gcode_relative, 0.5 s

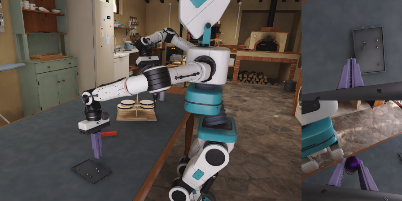R 289 114 1045, -48 36 -80, 60 80 0, 35. L 437 495 799, -9 3 -100, 32 95 -1, 2. Base. Camera -5 1240 1311, 27 -92 -29, -96 -29 4

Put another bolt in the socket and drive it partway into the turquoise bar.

T1 G91 G1 X-1.0 Y-1.6 Z-0.1 A-0.1 B0.0 C14.9 S25.0
T2 G91 G1 X-41.8 Y-105.8 Z14.8 A6.4 B20.4 C24.8 S0.0
